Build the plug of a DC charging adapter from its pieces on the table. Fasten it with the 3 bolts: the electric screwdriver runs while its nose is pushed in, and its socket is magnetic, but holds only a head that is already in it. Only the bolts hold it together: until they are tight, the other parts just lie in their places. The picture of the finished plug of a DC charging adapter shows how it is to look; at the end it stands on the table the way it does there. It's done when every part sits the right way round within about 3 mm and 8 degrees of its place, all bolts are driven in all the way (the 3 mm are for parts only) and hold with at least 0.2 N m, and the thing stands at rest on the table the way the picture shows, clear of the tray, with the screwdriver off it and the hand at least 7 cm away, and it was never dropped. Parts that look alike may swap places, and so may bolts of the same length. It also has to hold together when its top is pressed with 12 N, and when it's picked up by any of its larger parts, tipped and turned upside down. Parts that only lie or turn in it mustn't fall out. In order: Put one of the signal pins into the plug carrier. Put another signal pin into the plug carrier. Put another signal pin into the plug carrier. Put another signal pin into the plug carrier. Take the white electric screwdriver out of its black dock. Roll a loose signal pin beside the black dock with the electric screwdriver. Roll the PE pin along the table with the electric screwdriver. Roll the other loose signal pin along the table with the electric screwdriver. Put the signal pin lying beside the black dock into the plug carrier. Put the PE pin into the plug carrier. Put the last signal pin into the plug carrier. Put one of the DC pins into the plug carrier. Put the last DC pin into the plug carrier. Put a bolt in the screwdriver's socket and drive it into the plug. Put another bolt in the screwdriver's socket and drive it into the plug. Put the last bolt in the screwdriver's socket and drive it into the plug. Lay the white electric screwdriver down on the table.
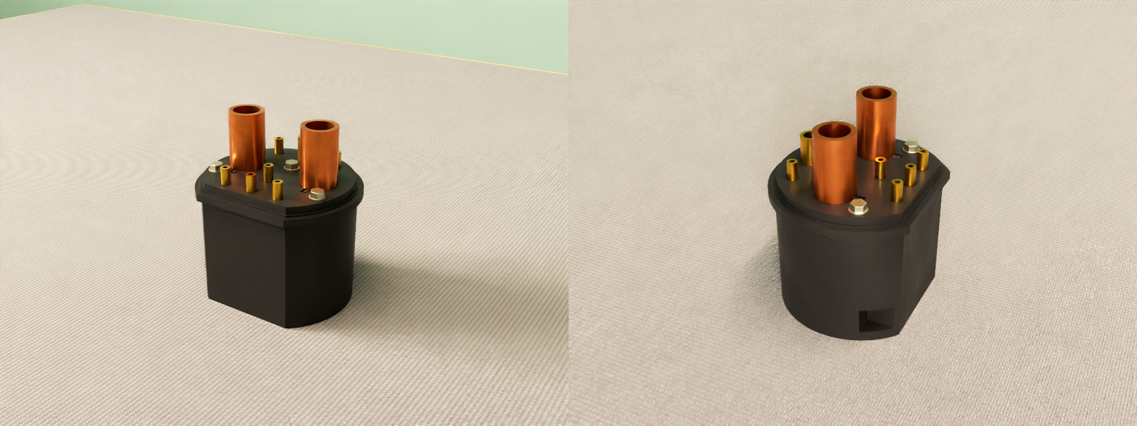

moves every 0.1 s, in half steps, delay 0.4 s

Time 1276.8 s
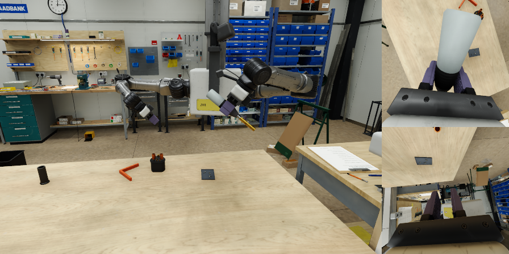C519 R446593557564574523468498595024e384544621 L528552454447582523537498593037e618533489

hold
hold
hold
hold
hold
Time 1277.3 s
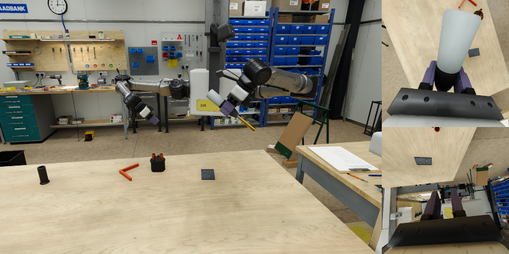C519 R447593557564574523468498595024e384545621 L528551454447582523537498593037e617534489

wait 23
L498498501501500502500
L490500503501498506500
L480504509505496513500
L464512518508494523500
L452518525509492529500
L447522528510490534500
L447524528511490535500
L448532527511490535500
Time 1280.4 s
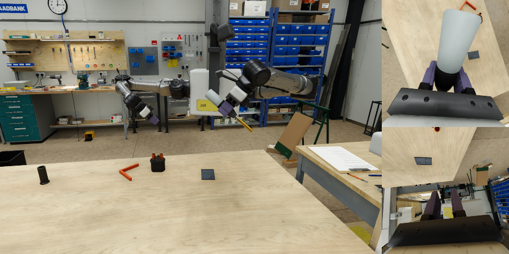C519 R447593557564574523468498595024e384545621 L526552455443579523535498594037e618536489

L450542526508490535500
L451558523508490535500
L453570522508490530500
L458578519507492528500e491580509
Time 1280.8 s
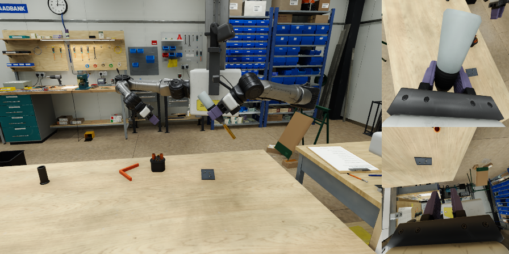C519 R447593557564574523468498595024e384545621 L515557461425562524529498596037e619546488

L461578517503494526500
L466582517502492524500
L467584519504492523500
L467582519505494525500
